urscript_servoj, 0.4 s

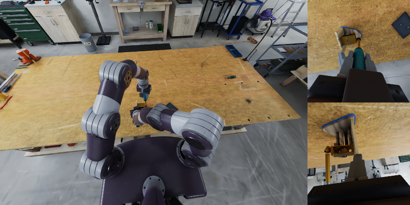R joints -49 17 94 43 -120 34 152, 446 97 129, 76 16 -63, -20 98 0, 0. L joints -22 42 10 86 0 43 1, 487 13 232, 0 0 -100, -37 -93 0, 29. Torso joints 775. Base. Camera 11 -7 877, 54 -6 -84, -10 -99 0
servoj([-0.8590, 0.3017, 1.6418, 0.7477, -2.1008, 0.5854, 2.6467]) # right
rq_move(255) # right
servoj([-0.3912, 0.7259, 0.1660, 1.4949, -0.0008, 0.7550, 0.0089]) # left
rq_move(175) # left
set_torso([0.775])
set_base([0.000, 0.000, 0.0000])

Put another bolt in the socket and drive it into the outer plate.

servoj([-0.8639, 0.2715, 1.6239, 0.8085, -2.0955, 0.5817, 2.6486]) # right
servoj([-0.4018, 0.6962, 0.1528, 1.4853, -0.0012, 0.8082, 0.0194]) # left
rq_move(255) # left
set_torso([0.782])
set_base([0.000, 0.000, 0.0002])
